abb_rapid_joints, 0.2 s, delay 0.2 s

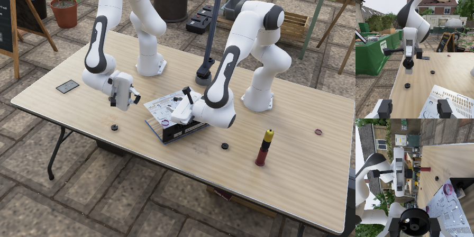R joints -20 24 26 123 82 74 -56, 594 -131 238, -1 99 -13, 6 -13 -99, 34. L joints 33 21 -22 124 102 87 -143, 576 52 265, -1 -100 -5, -100 1 0, 56. Camera 1611 505 1215, -68 -28 -68, -42 91 5
T_ROB_R: MoveAbsJ [-19.9,23.5,25.6,122.7,82.4,73.7,-56.3], vmax, fine, tool0;
T_ROB_R: g_MoveTo 33.8;
T_ROB_L: MoveAbsJ [33.1,20.5,-22.0,124.3,102.0,86.7,-143.0], vmax, fine, tool0;
T_ROB_L: g_MoveTo 56.2;

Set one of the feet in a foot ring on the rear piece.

T_ROB_R: MoveAbsJ [-17.0,25.6,29.9,120.4,90.8,73.9,-54.1], vmax, fine, tool0;
T_ROB_R: g_MoveTo 27.9;
T_ROB_L: MoveAbsJ [32.6,25.6,-19.2,117.6,107.3,88.7,-141.2], vmax, fine, tool0;
